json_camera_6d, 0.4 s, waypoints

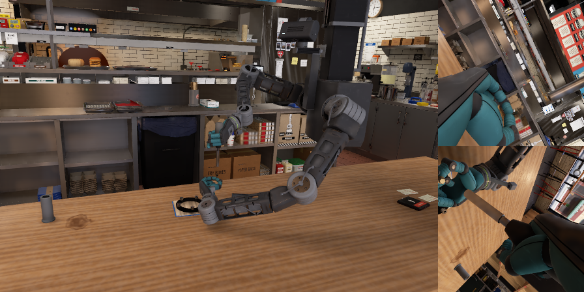R -65 -20 1319, -98 21 3, 10 59 -80, 0, tips 36 64 102, 20 36 71, 6 38 70, -10 34 66. L -4 141 1387, 60 -37 71, 80 19 -58, 0, tips 17 -41 105, 19 -55 107, 7 -45 63, -10 -43 55. Base. Camera 623, 3 -96 -27
{"right": {"position": [-0.065, -0.020, 1.319], "rotation": [0.188, 0.782, 0.595, 0.102, 0.587, -0.803], "gripper": 0.000, "thumb": [0.036, 0.064, 0.102], "index": [0.020, 0.036, 0.071], "middle": [0.006, 0.038, 0.070], "ring": [-0.010, 0.034, 0.066]}, "left": {"position": [-0.004, 0.141, 1.387], "rotation": [-0.076, -0.910, -0.408, 0.795, 0.192, -0.575], "gripper": 0.000, "thumb": [0.017, -0.041, 0.105], "index": [0.019, -0.055, 0.107], "middle": [0.007, -0.045, 0.063], "ring": [-0.010, -0.043, 0.055]}, "base": [0.000, 0.000, 0.000]}

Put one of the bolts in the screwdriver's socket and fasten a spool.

{"right": {"position": [-0.064, 0.007, 1.340], "rotation": [0.191, 0.780, 0.596, 0.104, 0.587, -0.803], "gripper": 0.000, "thumb": [0.033, 0.074, 0.096], "index": [0.020, 0.045, 0.051], "middle": [0.007, 0.043, 0.050], "ring": [-0.010, 0.042, 0.046]}, "left": {"position": [-0.004, 0.141, 1.387], "rotation": [-0.076, -0.910, -0.409, 0.795, 0.192, -0.575], "gripper": 0.000, "thumb": [0.020, -0.054, 0.098], "index": [0.023, -0.038, 0.093], "middle": [0.007, -0.045, 0.063], "ring": [-0.010, -0.043, 0.055]}, "base": [0.000, 0.000, 0.000]}
